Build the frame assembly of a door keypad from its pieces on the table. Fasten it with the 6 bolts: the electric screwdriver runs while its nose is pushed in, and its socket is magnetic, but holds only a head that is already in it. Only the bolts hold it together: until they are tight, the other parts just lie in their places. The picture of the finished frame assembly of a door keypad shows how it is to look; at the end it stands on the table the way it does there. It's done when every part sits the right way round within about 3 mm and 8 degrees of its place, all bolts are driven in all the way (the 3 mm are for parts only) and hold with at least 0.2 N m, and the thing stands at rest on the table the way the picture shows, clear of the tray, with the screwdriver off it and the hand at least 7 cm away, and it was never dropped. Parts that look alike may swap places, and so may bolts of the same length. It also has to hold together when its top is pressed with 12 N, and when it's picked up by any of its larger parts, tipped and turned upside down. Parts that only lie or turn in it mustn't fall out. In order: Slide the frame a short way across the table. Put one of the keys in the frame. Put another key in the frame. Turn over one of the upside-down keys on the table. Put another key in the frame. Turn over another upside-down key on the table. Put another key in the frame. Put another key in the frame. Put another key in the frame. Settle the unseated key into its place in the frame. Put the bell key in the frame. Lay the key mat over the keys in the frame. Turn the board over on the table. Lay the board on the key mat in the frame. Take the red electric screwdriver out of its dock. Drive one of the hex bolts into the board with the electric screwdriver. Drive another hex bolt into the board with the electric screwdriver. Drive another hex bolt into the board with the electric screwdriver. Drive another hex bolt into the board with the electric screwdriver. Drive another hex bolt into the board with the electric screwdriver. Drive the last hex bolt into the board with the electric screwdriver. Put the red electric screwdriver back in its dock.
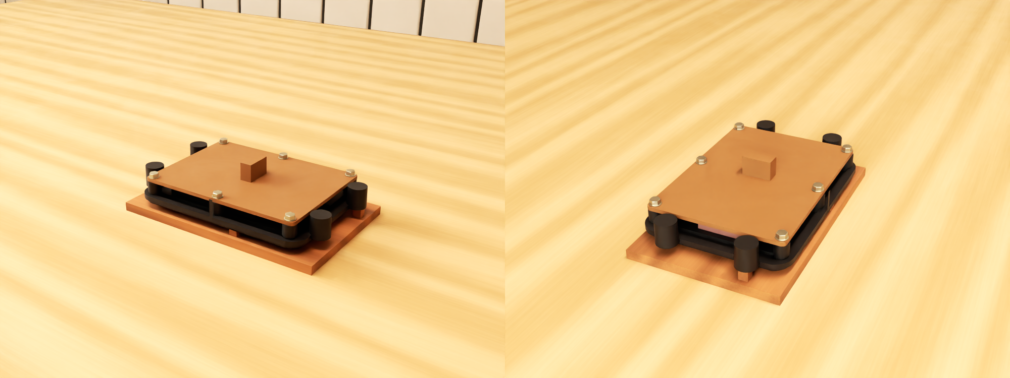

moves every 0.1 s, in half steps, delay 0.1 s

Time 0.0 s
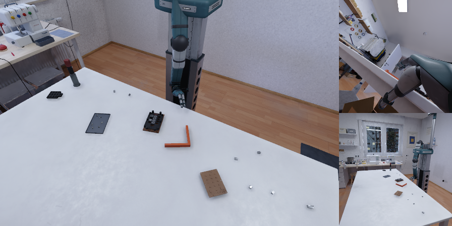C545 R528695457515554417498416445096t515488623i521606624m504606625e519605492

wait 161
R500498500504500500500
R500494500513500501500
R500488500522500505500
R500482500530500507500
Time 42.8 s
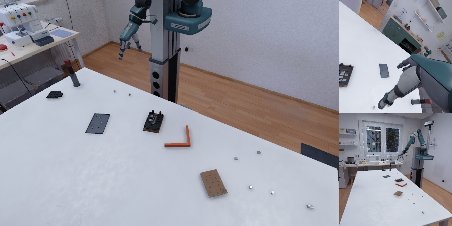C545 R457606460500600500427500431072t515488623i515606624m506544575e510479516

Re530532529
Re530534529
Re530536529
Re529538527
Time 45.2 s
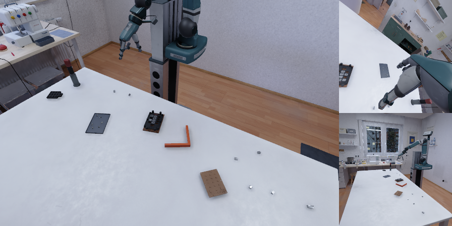C545 R457606460500600500427500431072t515488623i515606624m506544575e534518539

hold
hold
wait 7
R500508496t500509502i500485502
R503530481500496500500t500511501i500482498
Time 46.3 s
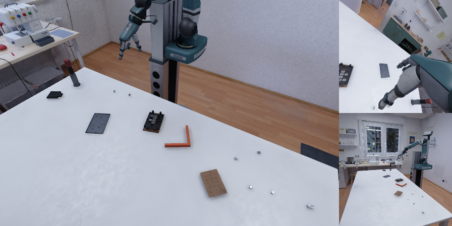C545 R457606460500600500427500431072t515488623i515606624m506544575e534517538

R505554467500494500500t500513501i500485496
R506574458500492500500t500510498i500487485
R508584453500490500500t500510492i501489485
R510586448500490500500t500512484i501490488
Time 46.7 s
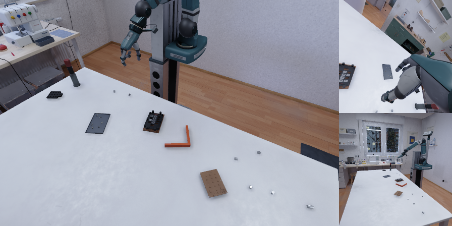C545 R457616454500600500430501428047t515502624i515584619m506544575e527518532

R509586446498490501500t500510484i501491495
R511586445498490501500t501511489i501497499
R515586448498490501500t501511495i501495500
R519586448498490501500t500503499i500497499m500500499
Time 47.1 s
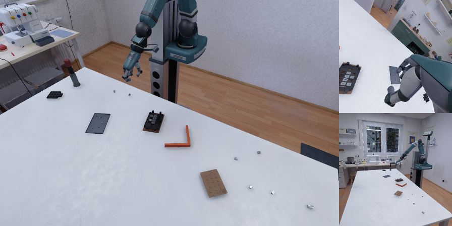C545 R459635443500600501436501423027t516516608i517572607m506544575e516522517

R519584448498490501500t500506498i501490497m500500497
R520584446498490501500t500511497i502486495
R522584445498490501500t501513496i502487495m500500497
R523586448498490501500t501498501i499506503m500500502
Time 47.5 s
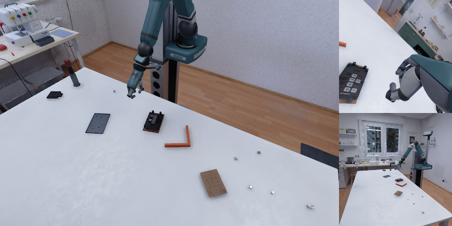C545 R463654432500600501442501418013t516525605i518563605m507544572e507531501

R524584450498490501500t500494503i498511505m500500502
R522580451498492501500
R520570456498492501500t500497501m500500501
R516554467498494501500t500499500
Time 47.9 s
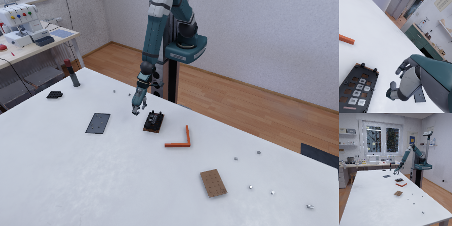C545 R467673422500600500448500414016t517525607i517568608m507544574e502544486

R512534477500496500500
R508514488
hold
R502500499
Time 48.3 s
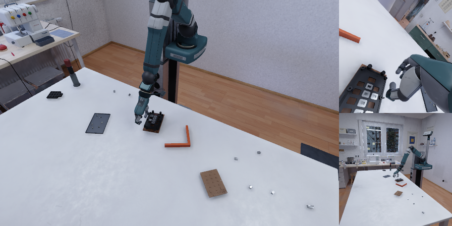C545 R470681416500600501451501413017t517524607i517569608m507544574e501551480

hold
hold
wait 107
R493506514500504500500
R484514533500506500500
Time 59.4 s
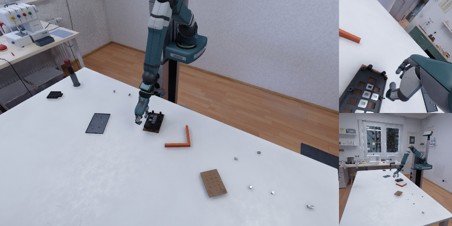C545 R470681416500600500451500413017t517524607i517569608m507544574e501551480

R475522552500510500500
R469528565500514500500
R467532571500514500500
R468532566500514500500
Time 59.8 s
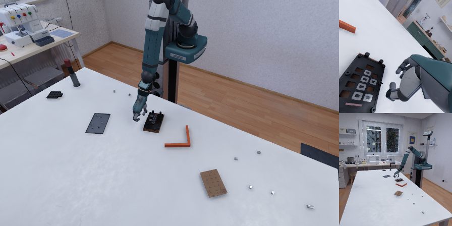C545 R465685427500600500445500417017t517524607i517569608m507544574e497552482

R472528556500512500500
R479520542501508502500
R487510525501504502500
R494504511500502500500
